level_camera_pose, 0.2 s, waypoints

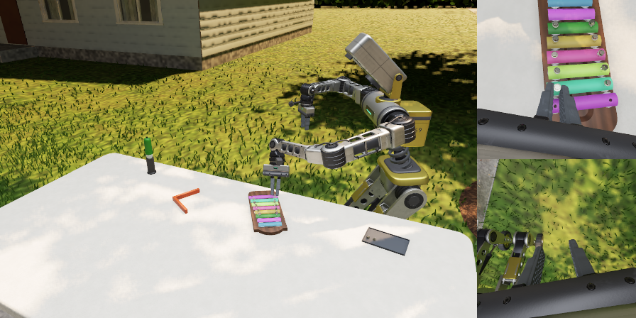R 359 681 1839, -1 100 0, -25 0 97, 40. L 144 786 1302, -9 86 -51, -97 3 23, 11. Base. Camera 835, -1 43 90, 100 2 0
R590670710499600500475500597040 L536697576491586449403503523011 B500500500

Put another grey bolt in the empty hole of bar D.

L536697576491586449403503523008
